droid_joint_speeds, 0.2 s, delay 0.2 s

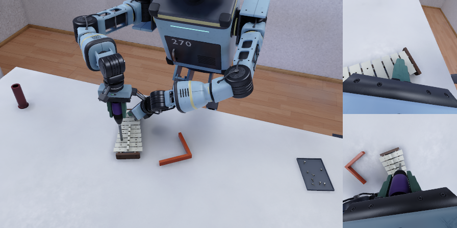R joints 124 25 -91 77 -88 90 -143, 602 -141 174, 5 1 -100, 26 -96 1, 38. L joints 109 6 -105 81 120 -33 128, 451 -169 45, -18 -73 -66, -97 25 0, 0. Torso joints 376. Base. Camera 1372 341 965, -70 -25 -67, -33 94 0

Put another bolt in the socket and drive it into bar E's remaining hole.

[0.00, 0.00, 0.00, 0.00, 0.00, 0.00, 0.00, 0.99, 0.00, 0.00, 0.00, 0.00, 0.00, 0.00, 0.00, 1.00, 0.000, 0.000, 0.000, 0.00]
